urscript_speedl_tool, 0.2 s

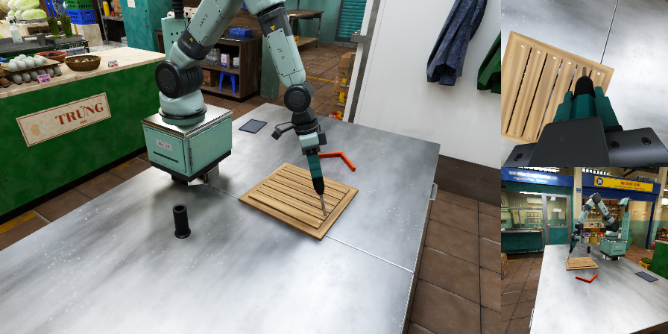R 203 468 736, 30 94 -17, -13 -14 -98, 32. Camera 649, 1 53 85, 100 -2 0

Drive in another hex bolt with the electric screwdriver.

speedl(in_tool([0.043, 0.016, -0.074, 0.04, -0.10, 0.00]), a=5)
rq_move(195)
